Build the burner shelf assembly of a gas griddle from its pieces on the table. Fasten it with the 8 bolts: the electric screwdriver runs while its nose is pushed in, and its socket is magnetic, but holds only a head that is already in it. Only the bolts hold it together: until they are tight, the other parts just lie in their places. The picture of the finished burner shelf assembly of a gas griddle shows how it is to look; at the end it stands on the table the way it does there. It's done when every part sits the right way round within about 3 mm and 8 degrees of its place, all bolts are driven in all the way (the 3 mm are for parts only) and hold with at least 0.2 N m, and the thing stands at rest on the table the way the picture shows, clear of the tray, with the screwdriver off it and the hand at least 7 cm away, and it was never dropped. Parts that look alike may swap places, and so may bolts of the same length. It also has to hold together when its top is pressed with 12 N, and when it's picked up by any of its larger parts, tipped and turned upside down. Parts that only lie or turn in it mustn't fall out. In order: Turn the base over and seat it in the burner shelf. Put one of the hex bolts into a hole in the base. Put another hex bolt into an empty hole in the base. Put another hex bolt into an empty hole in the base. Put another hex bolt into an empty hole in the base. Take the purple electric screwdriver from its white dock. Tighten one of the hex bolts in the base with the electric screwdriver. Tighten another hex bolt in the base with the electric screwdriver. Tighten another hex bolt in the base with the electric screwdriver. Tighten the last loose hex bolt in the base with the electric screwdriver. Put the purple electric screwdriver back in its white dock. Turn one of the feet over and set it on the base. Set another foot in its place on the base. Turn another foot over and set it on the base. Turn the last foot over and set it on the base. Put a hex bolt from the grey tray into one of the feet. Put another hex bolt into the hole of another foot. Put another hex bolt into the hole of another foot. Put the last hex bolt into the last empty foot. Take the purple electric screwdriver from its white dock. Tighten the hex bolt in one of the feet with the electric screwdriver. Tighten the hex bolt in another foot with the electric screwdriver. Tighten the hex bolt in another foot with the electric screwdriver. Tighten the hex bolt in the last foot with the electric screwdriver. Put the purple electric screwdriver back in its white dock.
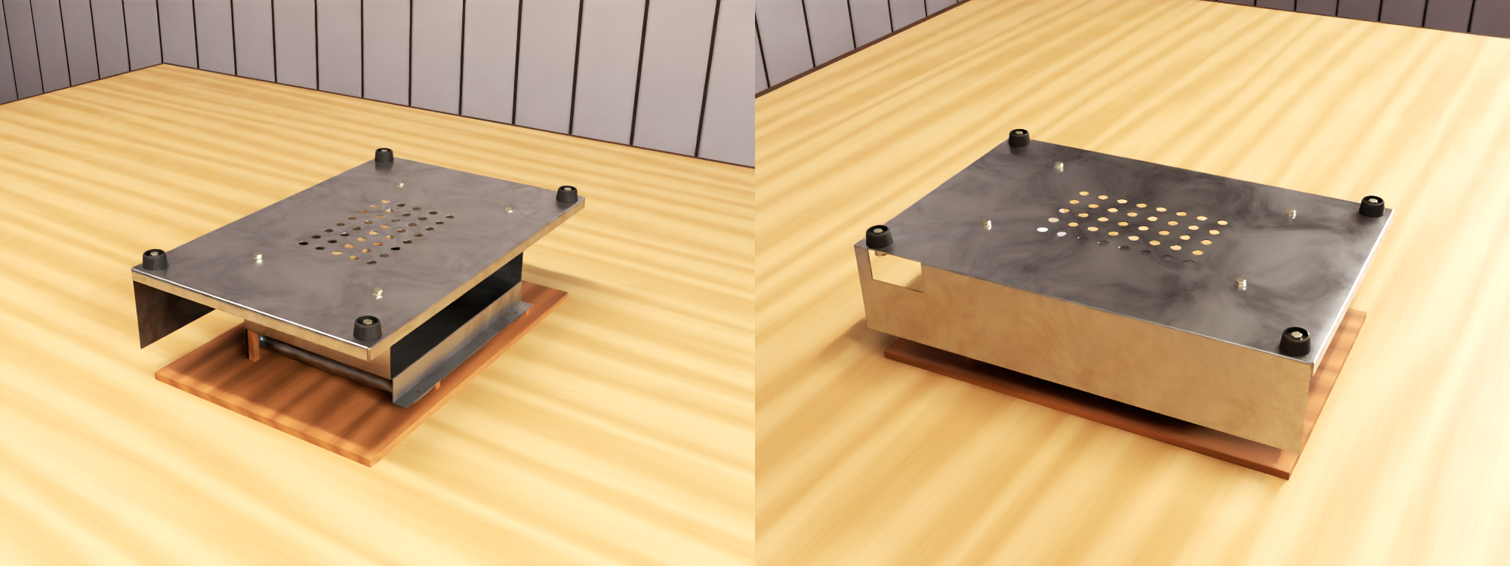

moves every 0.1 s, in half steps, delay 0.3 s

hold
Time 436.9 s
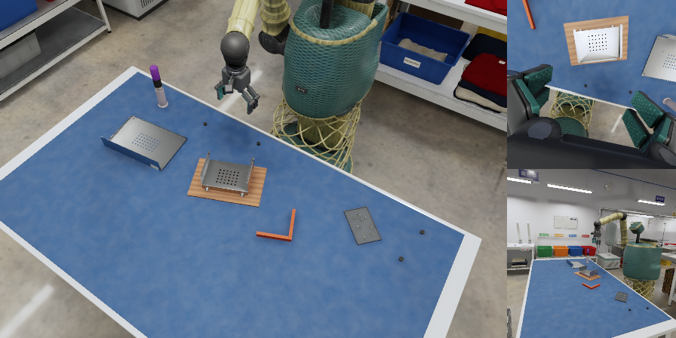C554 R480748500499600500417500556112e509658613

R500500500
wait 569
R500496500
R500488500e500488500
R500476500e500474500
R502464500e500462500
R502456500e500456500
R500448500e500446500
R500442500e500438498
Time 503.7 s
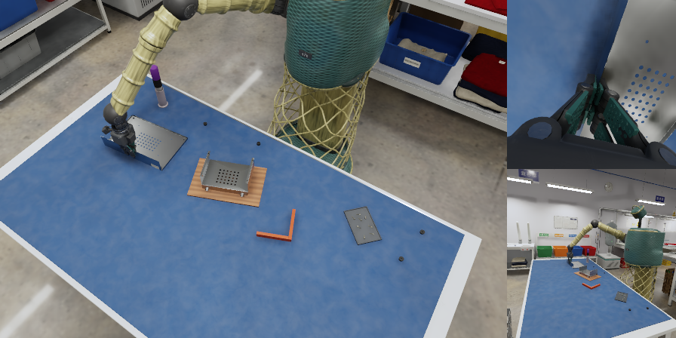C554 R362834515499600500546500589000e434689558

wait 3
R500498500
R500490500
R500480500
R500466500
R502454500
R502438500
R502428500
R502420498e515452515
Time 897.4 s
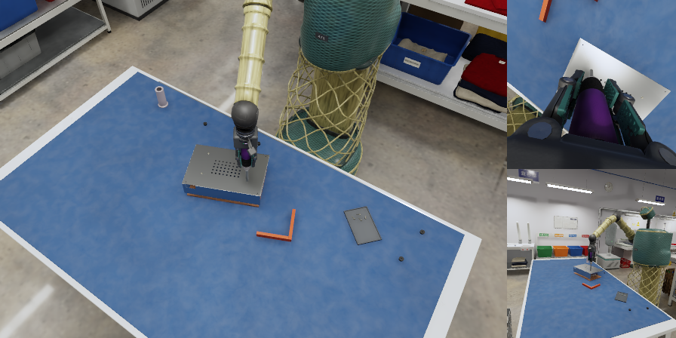C554 R487787469500600500400500499034e504666570

hold
R500504500
R500496500
R500490500
R500486498
R500480496
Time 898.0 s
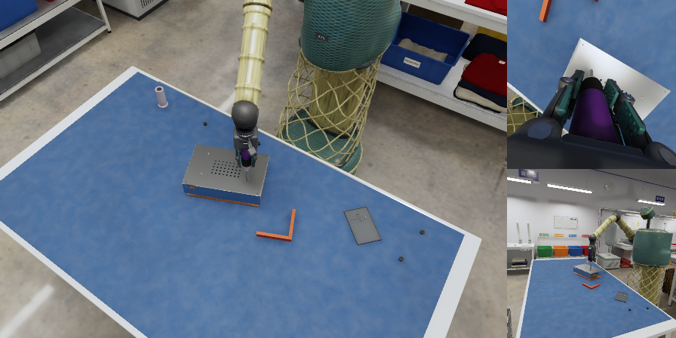C554 R487787469500600500400500499034e504666570

R503474492e498494504
R503478492
R500488496
R502496498
hold
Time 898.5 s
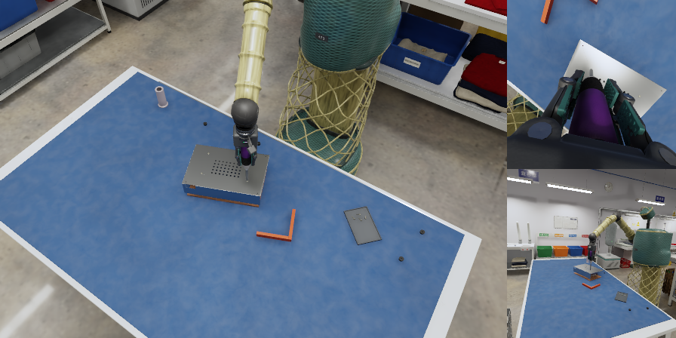C554 R487783468499600500400499499034e504665571

hold
hold
hold
hold
hold
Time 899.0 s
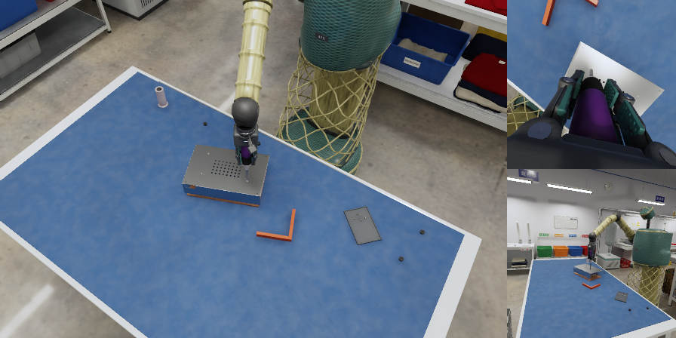C554 R487782467499600500400499499034e504665571

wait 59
R500496502
R500490506498496500500
R501482512496492498500
R504482528490486493500
R505490546487480489500
R508496571485476489500
R508498587484474495500
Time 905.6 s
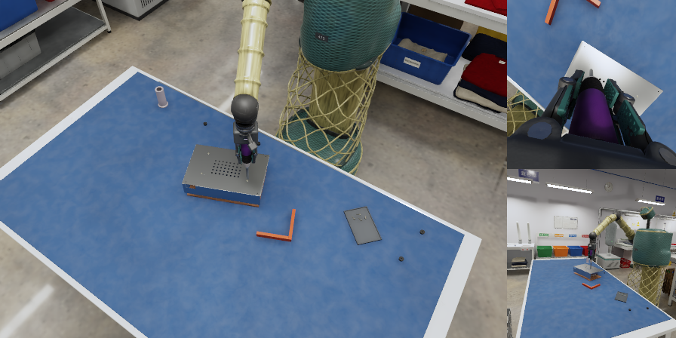C554 R488780469501600498400501495034e503663573

R512498595486476501500
R510498593490478507500
R507498579489480509500
R504500562490486507500
R503502542492490503500
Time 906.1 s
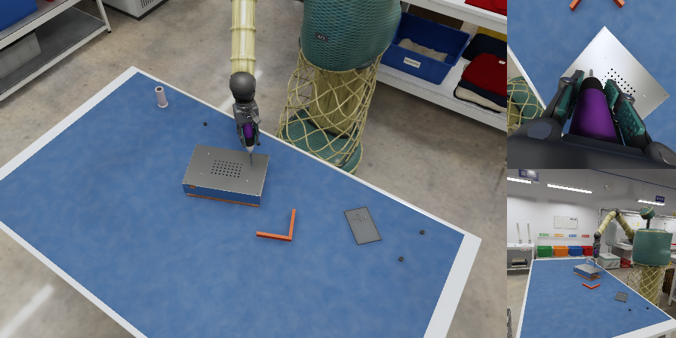C554 R490780490507598484404502473034e491648590

R504504524494494502500
R503502510
hold
R502496502500500500500
hold
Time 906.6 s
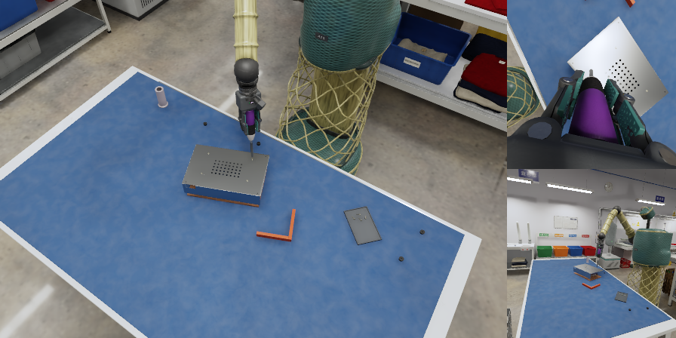C554 R491782503504597476407495463034e490640601

hold
hold
hold
hold
hold
hold
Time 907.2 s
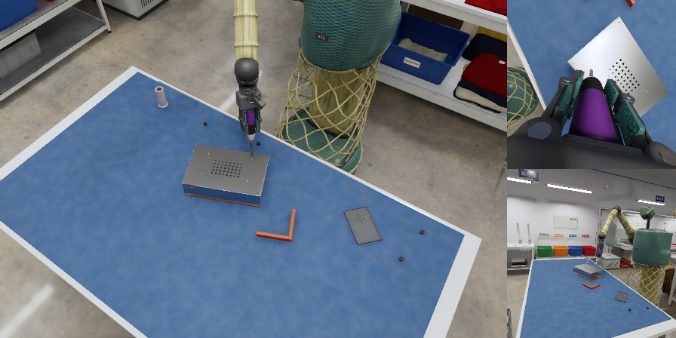C554 R491781503504597476407495463034e490639601

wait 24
R500500502
R500504504
R498506506
R500506504
R500506500
R502508498
R502506498
hold
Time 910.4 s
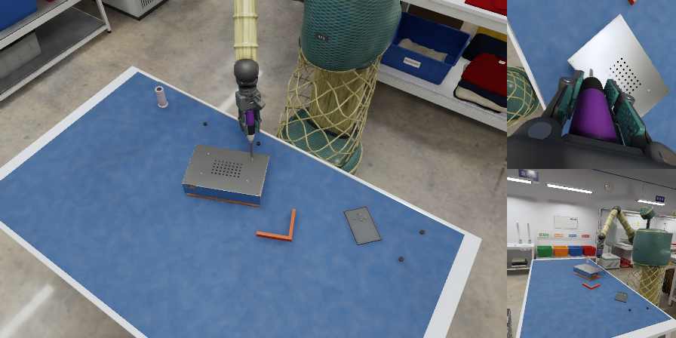C554 R490783504504597476407495463034e490640601

R500498500
hold
hold
hold
hold
hold
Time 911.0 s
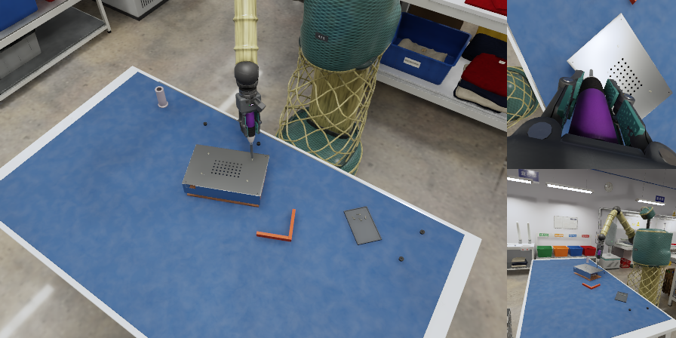C554 R490785504504597476407495463034e490641600

hold
hold
R502500502
R502502502
R502502500
R502502500
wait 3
R500498500
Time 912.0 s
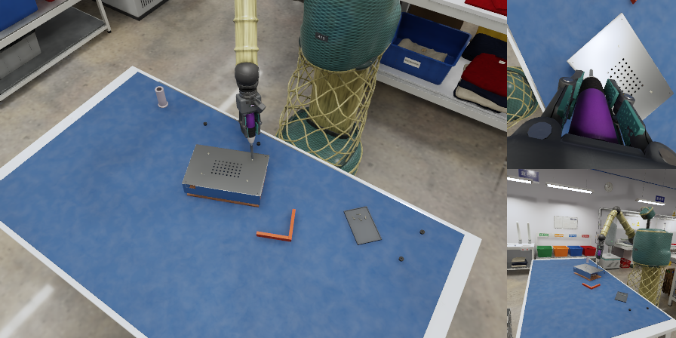C554 R491786503504597476407494463034e490641599

hold
hold
hold
hold
hold
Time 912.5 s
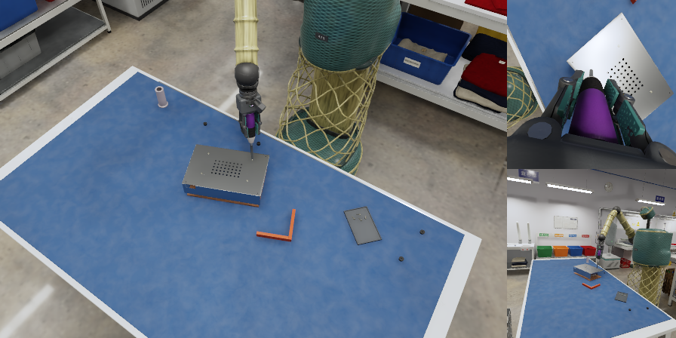C554 R491786503504597476407494463034e490641599

hold
R500494498502500500500
R502492496504500500500
R503492492506500500500
R503492490508500503500
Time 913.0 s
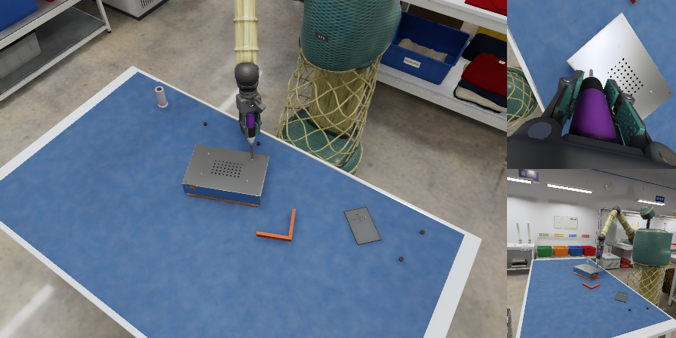C554 R491786503504597476407494463034e490641599

R503492490508500503500
R503494490508500503500
R501492490506500500500
R503492490506500500500
R503494490506500502500
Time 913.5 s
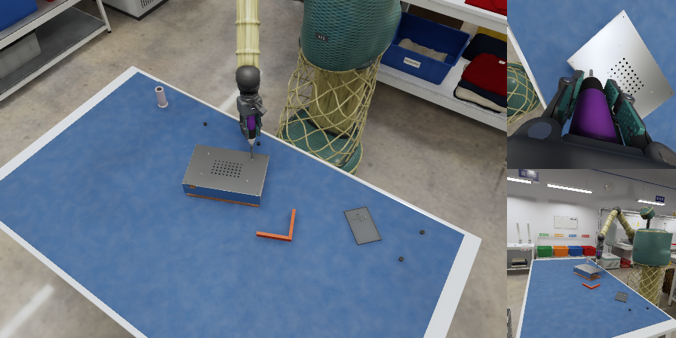C554 R491785501503598483407496462034e493643596

R503496490508500503500
R503498488508500503500
R503498488506500500500
R501498490506500500500
R503498490508500503500
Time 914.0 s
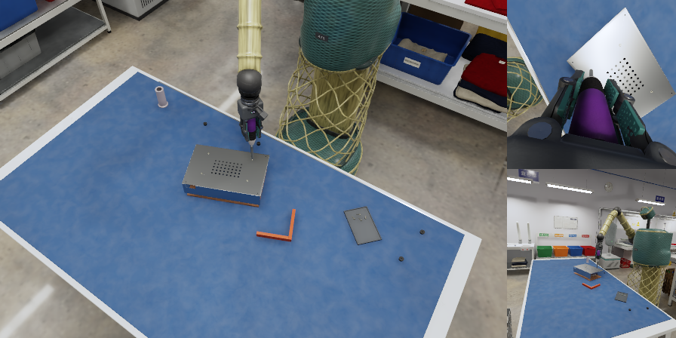C554 R491784499502599489407497462034e495645592

R503498488508500503500
R505498490506500502500
R503496492504500500500
hold
R500496498
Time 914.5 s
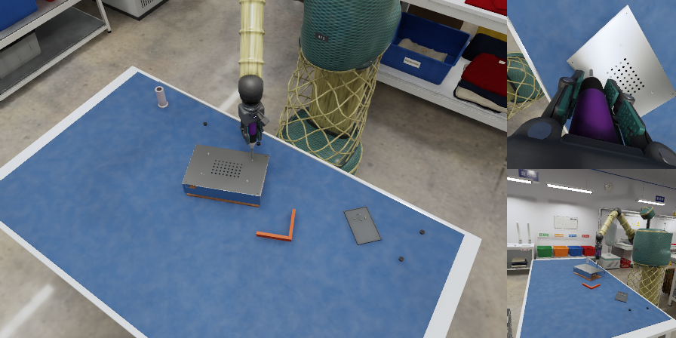C554 R492785495500600497408499462034e498648588

R500496500500500500500
hold
hold
hold
hold
hold
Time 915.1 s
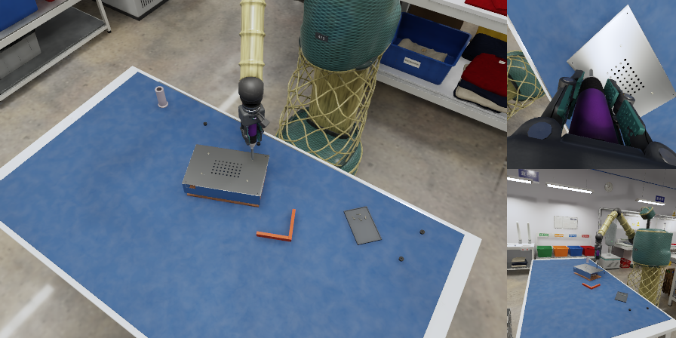C554 R492784494500600499408500462034e498649586

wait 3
R500498500
R500500500
hold
hold
R502498502
